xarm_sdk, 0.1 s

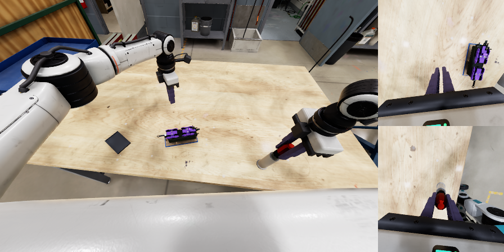R 307 -349 158, 0 0 -100, -99 16 0, 30. L 609 67 137, 0 0 -100, -93 -37 0, 10. Base. Head -2 56. Camera 141 -3 591, 56 -2 -83, -4 -100 0
right.set_servo_cartesian([307.4, -348.5, 157.8, 180.0, -0.1, -98.9])
right.set_gripper_position(201)
left.set_servo_cartesian([608.7, 66.7, 136.9, -179.9, 0.1, -68.1])
left.set_gripper_position(64)
base.move(0.0, 0.0, 0.0)
head.move(-2.1, 56.1)

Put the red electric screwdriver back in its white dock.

right.set_servo_cartesian([307.4, -348.5, 155.8, 180.0, -0.1, -99.0])
right.set_gripper_position(135)
left.set_servo_cartesian([608.6, 66.8, 136.9, -179.9, 0.0, -68.1])
left.set_gripper_position(65)
base.move(0.0, -0.1, 0.0)
